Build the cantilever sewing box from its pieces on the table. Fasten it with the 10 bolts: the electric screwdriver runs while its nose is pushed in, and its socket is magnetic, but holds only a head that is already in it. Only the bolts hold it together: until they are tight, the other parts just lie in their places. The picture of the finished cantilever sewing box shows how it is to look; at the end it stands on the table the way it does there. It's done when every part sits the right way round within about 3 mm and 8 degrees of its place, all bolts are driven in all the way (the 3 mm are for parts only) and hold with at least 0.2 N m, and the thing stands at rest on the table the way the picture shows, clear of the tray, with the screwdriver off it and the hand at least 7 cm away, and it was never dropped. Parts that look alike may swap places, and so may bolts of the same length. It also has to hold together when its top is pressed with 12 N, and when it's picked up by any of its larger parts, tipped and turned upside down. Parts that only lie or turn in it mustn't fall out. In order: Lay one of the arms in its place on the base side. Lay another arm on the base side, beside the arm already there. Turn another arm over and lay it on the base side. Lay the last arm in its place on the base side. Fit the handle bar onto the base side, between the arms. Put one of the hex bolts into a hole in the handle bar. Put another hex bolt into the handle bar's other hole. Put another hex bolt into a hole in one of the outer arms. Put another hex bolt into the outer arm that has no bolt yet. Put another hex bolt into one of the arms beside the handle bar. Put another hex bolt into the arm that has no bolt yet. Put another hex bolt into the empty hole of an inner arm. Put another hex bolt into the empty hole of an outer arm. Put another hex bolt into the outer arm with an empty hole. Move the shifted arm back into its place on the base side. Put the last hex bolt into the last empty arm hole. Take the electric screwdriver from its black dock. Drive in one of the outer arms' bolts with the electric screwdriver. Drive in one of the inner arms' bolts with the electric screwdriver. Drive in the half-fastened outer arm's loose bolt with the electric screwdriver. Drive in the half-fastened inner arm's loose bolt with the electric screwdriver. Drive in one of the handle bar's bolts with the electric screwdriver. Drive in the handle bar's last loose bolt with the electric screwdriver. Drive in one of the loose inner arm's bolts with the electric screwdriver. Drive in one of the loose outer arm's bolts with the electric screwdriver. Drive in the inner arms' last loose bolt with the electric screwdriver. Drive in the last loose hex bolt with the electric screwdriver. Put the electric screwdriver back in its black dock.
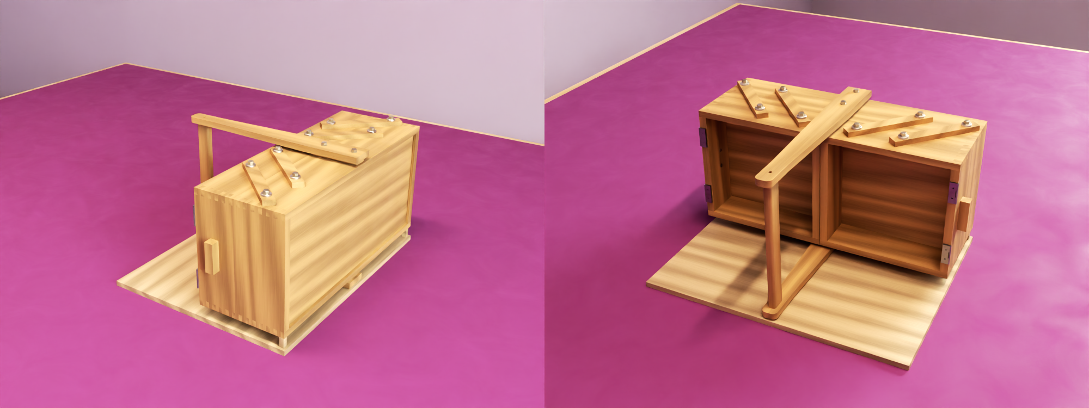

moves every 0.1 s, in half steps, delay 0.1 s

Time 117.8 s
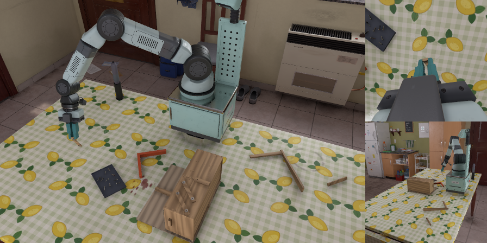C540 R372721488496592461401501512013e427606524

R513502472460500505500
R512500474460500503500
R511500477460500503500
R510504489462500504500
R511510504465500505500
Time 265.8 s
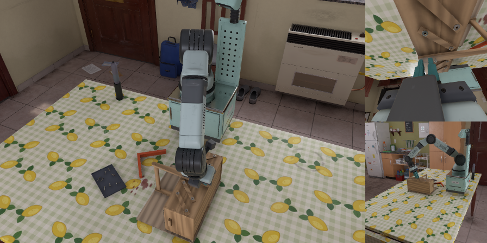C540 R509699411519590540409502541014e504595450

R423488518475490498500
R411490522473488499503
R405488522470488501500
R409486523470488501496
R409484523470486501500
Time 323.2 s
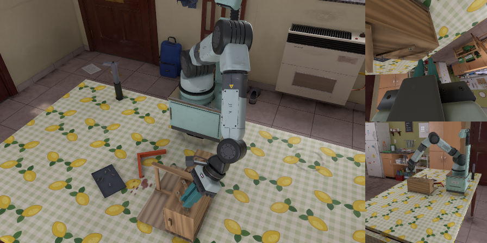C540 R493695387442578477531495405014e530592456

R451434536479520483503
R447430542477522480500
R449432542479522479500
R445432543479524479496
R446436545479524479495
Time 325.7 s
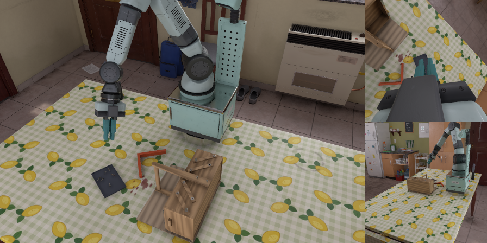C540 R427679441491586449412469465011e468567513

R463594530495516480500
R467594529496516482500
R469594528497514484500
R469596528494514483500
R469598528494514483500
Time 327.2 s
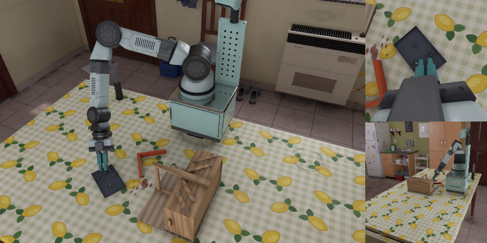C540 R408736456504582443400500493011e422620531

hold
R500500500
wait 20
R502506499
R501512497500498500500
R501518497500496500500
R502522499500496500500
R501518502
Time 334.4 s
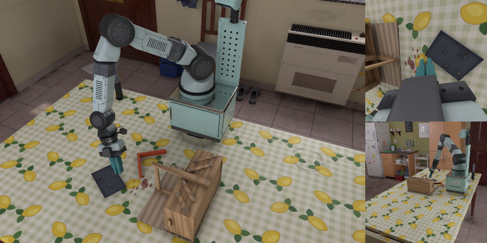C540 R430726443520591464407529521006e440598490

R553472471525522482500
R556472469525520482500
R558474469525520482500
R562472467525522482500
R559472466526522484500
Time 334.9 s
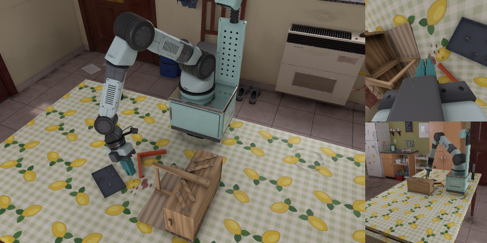C540 R445718435530593479419537545006e458592473

R557472467526522486500
R555470468526520486500e558500460
R555468468526520486500
R555470468527520487500
R555470468528520489500
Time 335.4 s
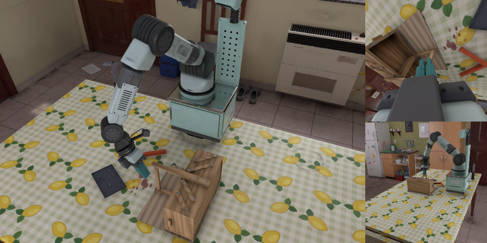C540 R460710426540591494435533568006e474591462

R555470468528520489500
R554470468528520489500
R554470468528520489500
R555470466529520491500
R552476469527518492500
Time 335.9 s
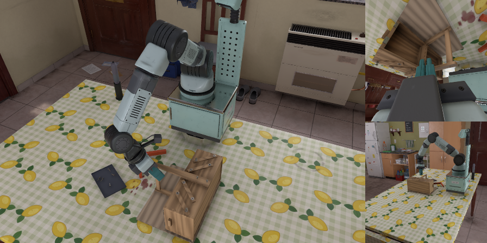C540 R475702417549587509451519585006e484593456

R549480473525516493500
R540486477522514494500
R527494483516510497500
R515502489510506498500
R506506495504504498500
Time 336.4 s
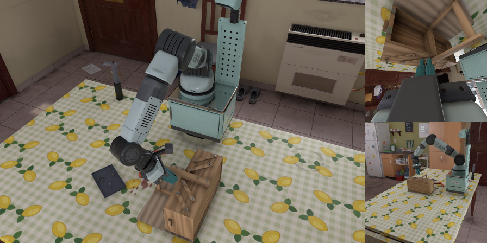C540 R486697411555581520464501593006e489598451

hold
hold
hold
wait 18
R504502503
R511506506
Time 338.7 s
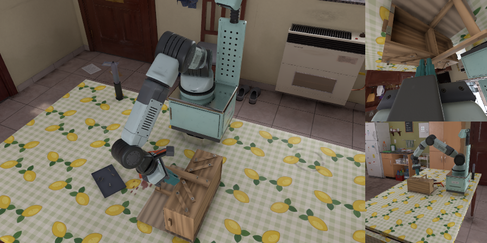C540 R487698410556580521466500594006e489599450

R519508509
R522510510
R519510509
R513510505
R508508503
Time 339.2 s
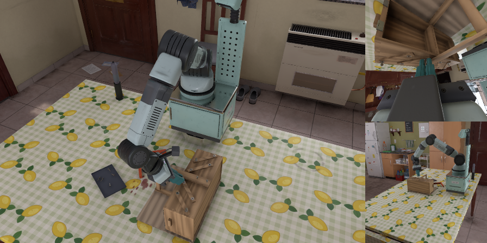C540 R491700412556580521466500594006e491598450

R503504501
R499502498
R497502499
R500502500
R502502499
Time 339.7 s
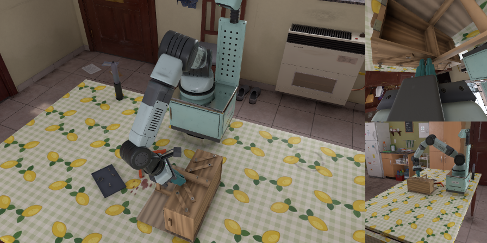C540 R492701412556580521466500594006e491598450

R502502499
R501502502
R499502503
R498504501
R497504499
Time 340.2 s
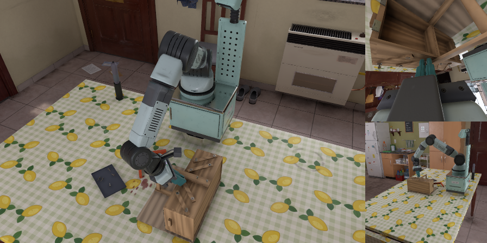C540 R492702412556580520466500594006e491598450

hold
hold
hold
hold
R500500500500500500515
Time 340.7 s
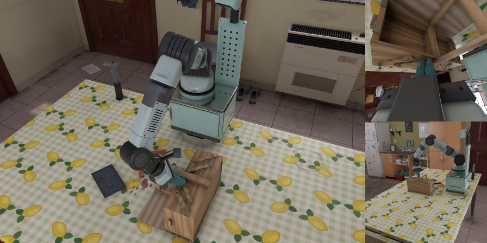C540 R492702412556580521466500594006e491599450

R500500500500500500507
hold
hold
hold
hold
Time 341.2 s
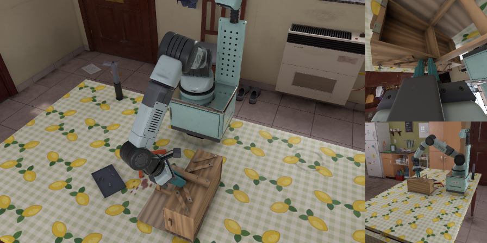C540 R492702412556580521466500594013e491599450

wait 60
R500496500
R500492500
R495488503504502503500
R487490506507504506500
R480494509509508509500
R470502512512512512500
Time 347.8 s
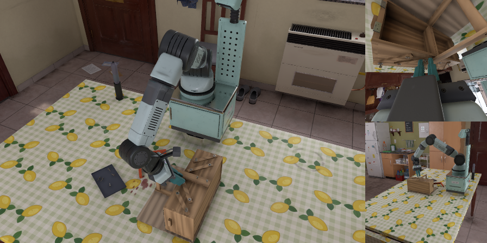C540 R491700413555581522467497594013e492598450

R462510513517516517500
R457516516518520520500
R454522519519520522500e512516488
R452524520519522522500
R453524517519522522500
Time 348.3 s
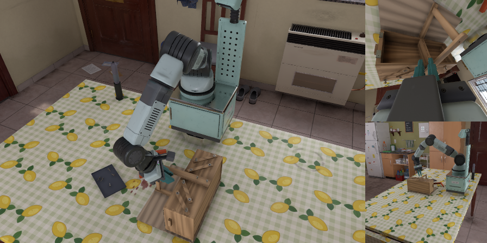C540 R481703417546585526483480596013e493600449

R453524517517520523500
R453522517517520523500
R453522517515522524500
R456522518515522524500
R454524519515522524500
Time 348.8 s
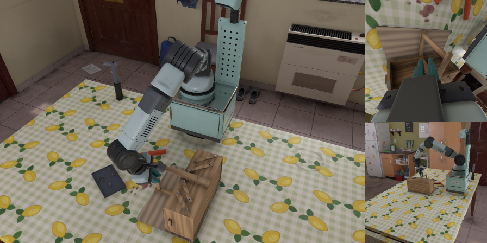C540 R468709421534588532508464593013e494605445

R454524519514522525500
R454522519512522525500
R454522519512522525500
R452522520512522525500
R451524518512522525500
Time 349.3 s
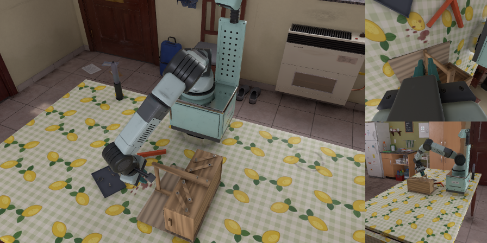C540 R456715427521590537535457583013e495611442

R453524517510522526500
R453524517510522526500e508540485
R453522517510522526500
R453522517508520527500
R451520518506522528500
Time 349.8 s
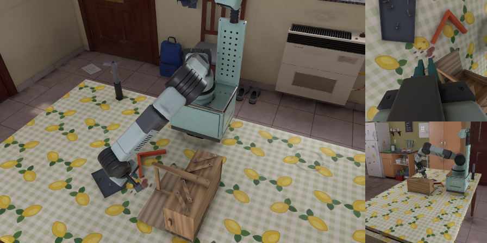C540 R445721431510590543558460571013e496621438

R453520517506522528500
R452522516506520528500
R453522517506520528500
R454522519505522529500
R452522520505522529500
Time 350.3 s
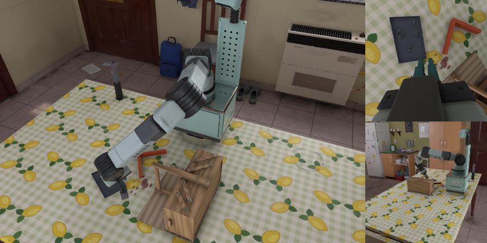C540 R431727436495587549581475553013e496631436

R453522517504520527500
R458522515503516525500
R464524512502514523500
R474522510501512517500
R482518508501508511500
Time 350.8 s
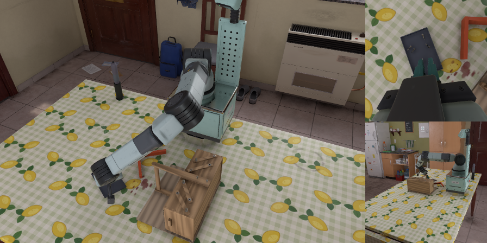C540 R419733440483583553593494537013e495643434

R488514503499504507500
R496510500
hold
hold
hold
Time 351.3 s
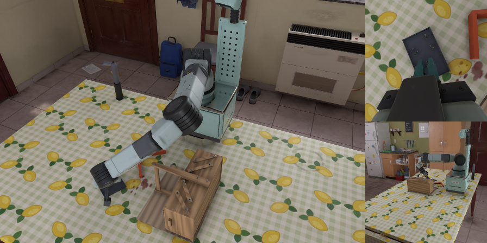C540 R417736441481582554594500534013e494646434

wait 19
R498502501
R499510503500502500500
R499516503
R501520502500502500500
R500518500500502500500
R499514498
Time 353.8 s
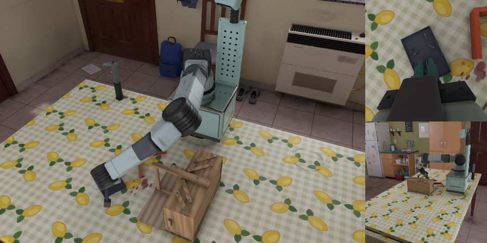C540 R416739442482582554595500532013e493648434

R499508498
hold
R500502500500500500487
hold
hold
hold
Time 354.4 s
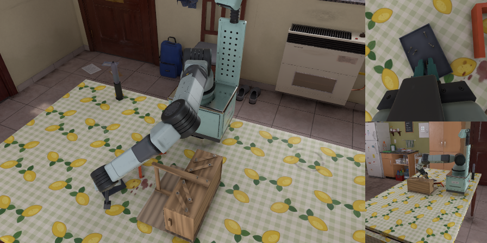C540 R416741441482582554595500532007e492650434

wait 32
R501498502
R503492501
R508484503496500497500
R515476508494498496500
R527468516488498493500
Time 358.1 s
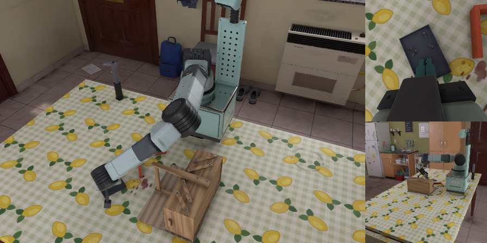C540 R417739442482583554595499532007e493648434

R541464523484498490500e526424503
R556462529478496486500
R566462533474496481500
R572462535471496480500
R576464531471494480500
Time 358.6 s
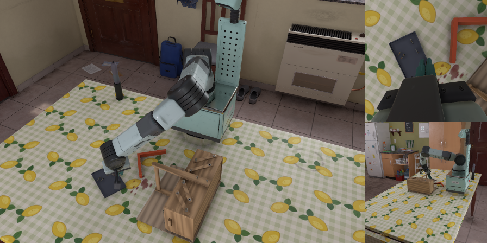C540 R427731447488591540594496535007e498625437

R575464524469494481500
R572466517472494482500
R570464509470494483500e476408562
R573462501469494481500
R569460492467494482500
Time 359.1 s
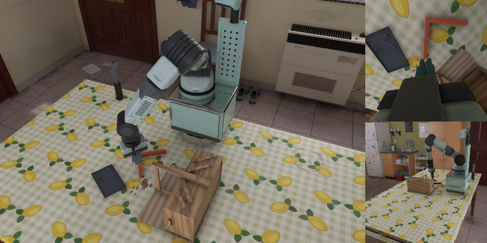C540 R448721454504599511590491542007e494596451

R563462479467494482500
R562462467467494482500
R564460457468494484500
R566460452468494484500
R567460449466494485500
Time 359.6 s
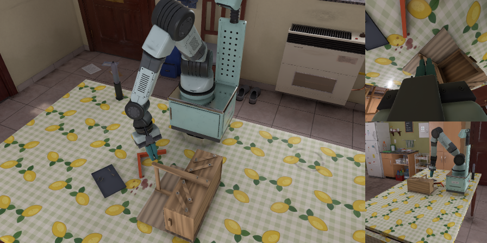C540 R466710448519597483586492550007e488580468

R572460451466496485500e503476530
R576458456466496485500
R576462465469494486500
R571470472471496489500
R559482479478498490500
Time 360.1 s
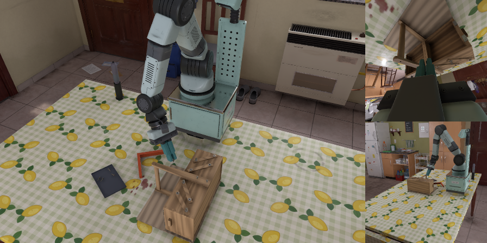C540 R485700436533584457583496556007e489573476

R546490485483498492500
R529498491489498494500
R514504496
R506504499
hold
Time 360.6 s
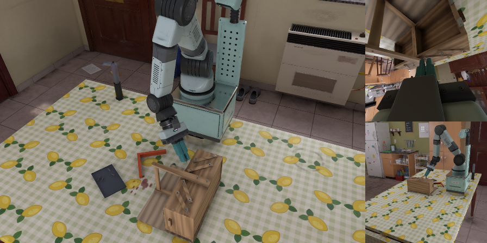C540 R495698432538576447582500557007e490574475

hold
hold
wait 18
R504504494
R509506487
R518508481
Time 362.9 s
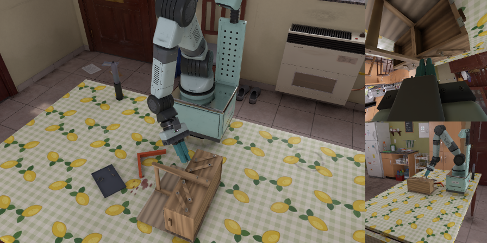C540 R496698431538576447582499557007e490574474

R519510478
R513510485
R505510491
R500506496
R499504498
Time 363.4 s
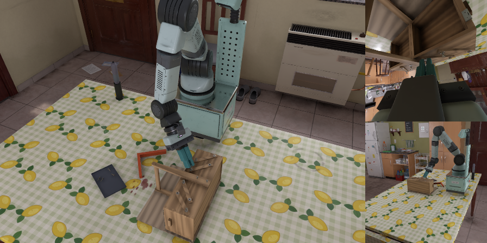C540 R499701428538576447582500557007e492577470

R498504501
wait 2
R500502500
hold
R503502501
R501506502
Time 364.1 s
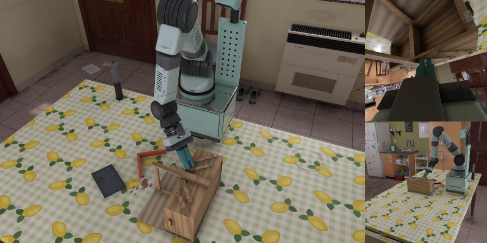C540 R499701428538576447582500557007e491577470

hold
R497504499
hold
R500500500
hold
R500500500501500502515
